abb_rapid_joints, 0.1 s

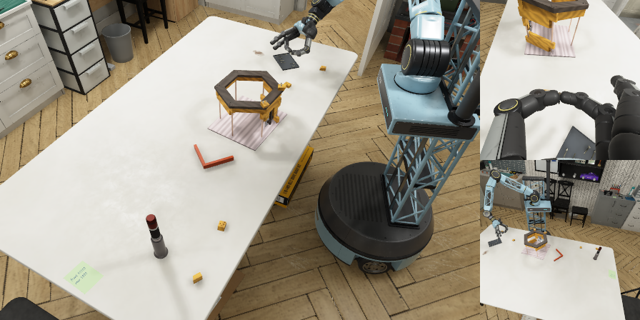R joints 90 57 46 106 16 48 -38, 546 -358 154, 46 64 -61, 85 -52 10, 0, tips 0 -13 158, 30 100 173, 0 10 161, -30 100 174. Torso joints 505. Base. Camera 581 1306 1154, 9 -67 -73, -99 -13 0
MoveAbsJ [90.1,56.5,46.1,106.2,16.0,48.1,-37.8], vmax, fine, tool0;
g_MoveTo 0.0;
Set_thumb [0.0,-12.6,158.4];
Set_index [30.3,99.8,173.4];
Set_middle [0.0,9.8,160.6];
Set_ring [-30.3,100.2,173.7];
Set_torso [505.1];
Set_base [0.0,0.0,0.0];

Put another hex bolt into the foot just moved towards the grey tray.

MoveAbsJ [90.7,62.8,45.3,105.8,21.1,50.6,-44.5], vmax, fine, tool0;
g_MoveTo 0.5;
Set_thumb [0.0,-9.8,157.3];
Set_index [30.3,99.9,173.4];
Set_middle [0.0,4.0,157.6];
Set_ring [-30.3,100.5,172.9];
Set_torso [506.5];
Set_base [0.0,-0.1,0.0];
